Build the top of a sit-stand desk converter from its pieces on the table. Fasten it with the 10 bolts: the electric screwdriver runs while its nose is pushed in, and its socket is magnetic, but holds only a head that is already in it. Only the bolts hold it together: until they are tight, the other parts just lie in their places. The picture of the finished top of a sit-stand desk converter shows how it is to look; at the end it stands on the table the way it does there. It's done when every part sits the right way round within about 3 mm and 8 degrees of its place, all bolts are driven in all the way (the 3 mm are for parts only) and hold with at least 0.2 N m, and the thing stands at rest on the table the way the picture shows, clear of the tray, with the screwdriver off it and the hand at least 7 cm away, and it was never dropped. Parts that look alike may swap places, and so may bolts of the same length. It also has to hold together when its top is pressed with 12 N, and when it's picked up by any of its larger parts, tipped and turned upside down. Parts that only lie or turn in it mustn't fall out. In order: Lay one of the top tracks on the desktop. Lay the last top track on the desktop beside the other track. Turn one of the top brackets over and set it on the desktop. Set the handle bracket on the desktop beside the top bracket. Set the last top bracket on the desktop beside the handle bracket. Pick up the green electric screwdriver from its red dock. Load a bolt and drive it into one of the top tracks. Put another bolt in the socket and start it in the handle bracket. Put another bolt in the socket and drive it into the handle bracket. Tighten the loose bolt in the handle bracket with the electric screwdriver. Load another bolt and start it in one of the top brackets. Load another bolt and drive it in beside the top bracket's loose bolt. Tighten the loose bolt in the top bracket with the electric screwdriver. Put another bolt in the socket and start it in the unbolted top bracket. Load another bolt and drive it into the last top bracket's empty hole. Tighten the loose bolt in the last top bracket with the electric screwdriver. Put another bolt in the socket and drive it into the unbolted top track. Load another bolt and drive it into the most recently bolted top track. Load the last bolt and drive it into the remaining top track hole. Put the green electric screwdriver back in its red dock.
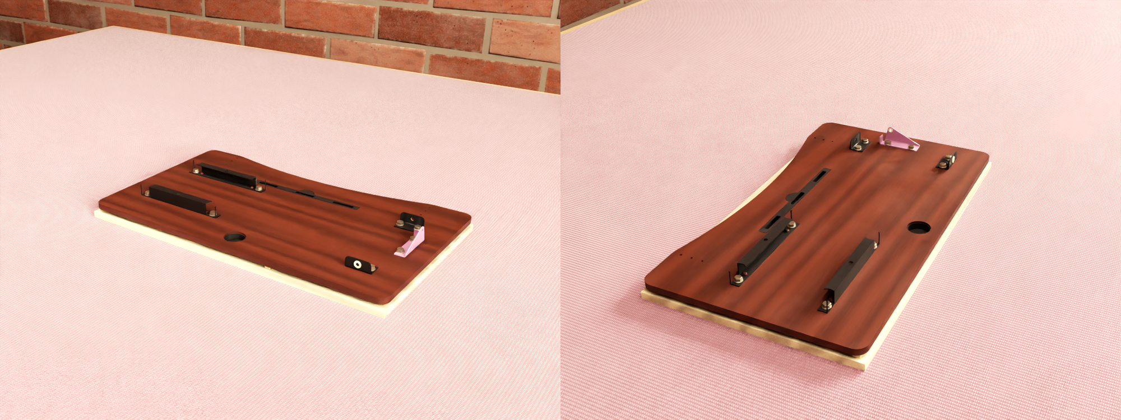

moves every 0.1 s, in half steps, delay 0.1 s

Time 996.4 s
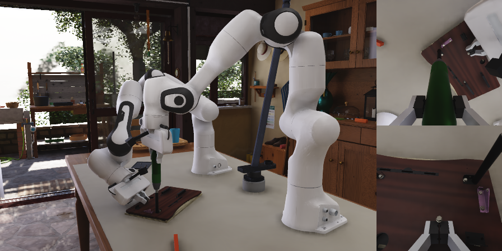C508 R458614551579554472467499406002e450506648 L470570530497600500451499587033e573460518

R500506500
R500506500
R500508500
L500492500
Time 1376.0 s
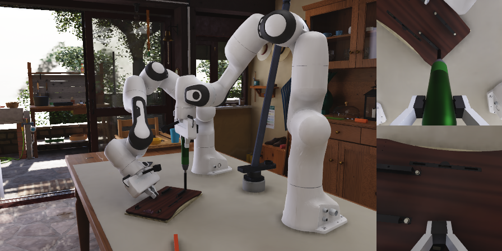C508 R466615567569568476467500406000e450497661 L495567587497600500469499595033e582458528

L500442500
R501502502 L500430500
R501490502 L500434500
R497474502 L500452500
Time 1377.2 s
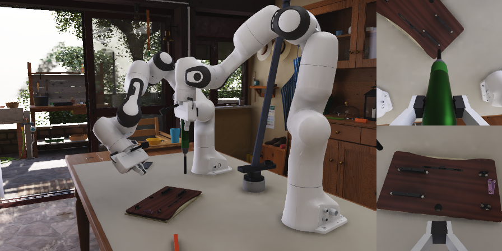C508 R451589572568569475467500406000e460482671 L495550587497600500469499595033e591457527

R486478504
R496494501
hold
hold
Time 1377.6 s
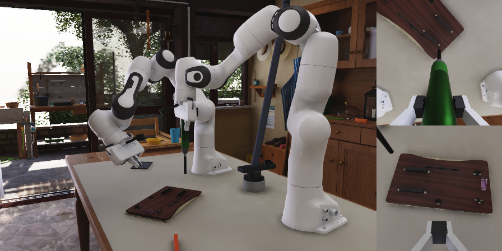C508 R449585573569568476467500406000e461481672 L495550587497600500469499595033e591457527

hold
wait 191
R500500500500500500540
R495500518502500506540 L501480497
R487498542505500516540 L498454494
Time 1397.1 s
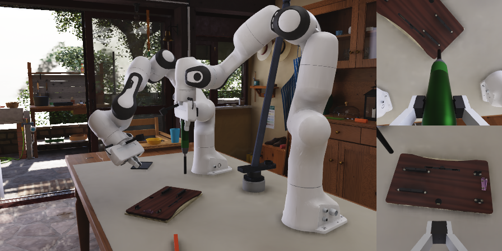C508 R448585575568569476467500406008e461480672 L495549587497600500469499595033e591457527

R478496565508500526540 L493440471
R472496578511500531540e568444513 L486448439
R471496586513500534540 L483462416
R472494588513500534529 L482474407
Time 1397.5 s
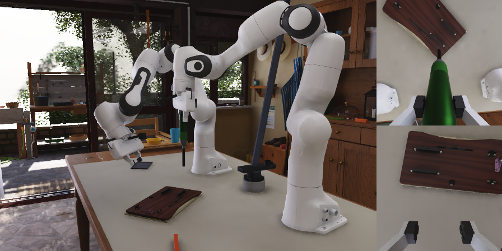C508 R443584590551584481467499406065e475469674 L493539576497600500470499595033e598456524

R472492585513500534500 L484480403
R471494586513500534500 L486484399
R471494586515500533500 L492486397
R469494587515500533500 L497488397
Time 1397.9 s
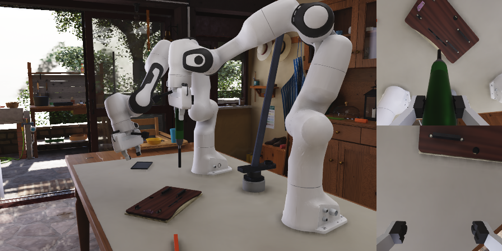C508 R437583607531594488467499406080e491461671 L490536557497600500470499595033e602457522

R471492586512500533500 L503486400
R474492584512500533500 L510490400
R476494573512500528500 L519492401
R481496555510500522500e544500476 L524496402
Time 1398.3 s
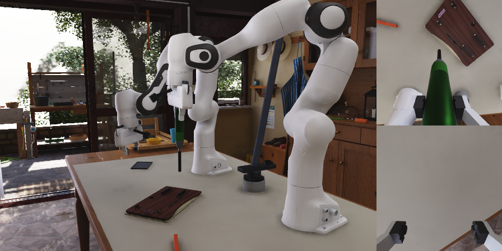C508 R430582627506600497467499406080e512458664 L492534533497600500470499595033e611457520

R489498531507500514500 L528496405
R495498511 L533496404
L535496405
L537498404
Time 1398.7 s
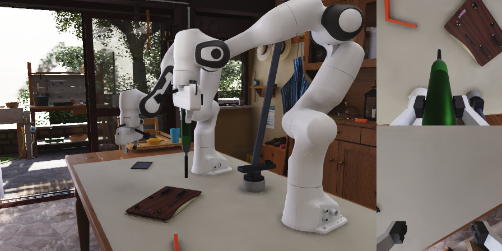C508 R429582631500600500467500406080e515458661 L499533512497600500470499595033e619459519

R502500499 L537498404
L535498405
L534498406
L537498406
